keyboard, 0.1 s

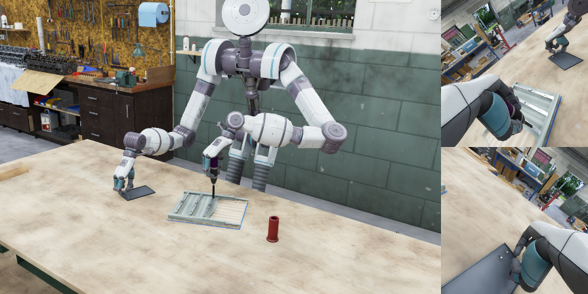R -428 831 1689, 0 100 0, -45 0 -89, 0, tips 25 44 133, 27 72 136, 8 54 93. L -16 694 1636, 2 100 3, 72 -3 69, 23, tips 21 -30 153, 35 -71 154, 9 -75 153. Base. Camera 1608, 1 33 94, 100 -3 0

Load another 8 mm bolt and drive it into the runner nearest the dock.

L> w1 x15
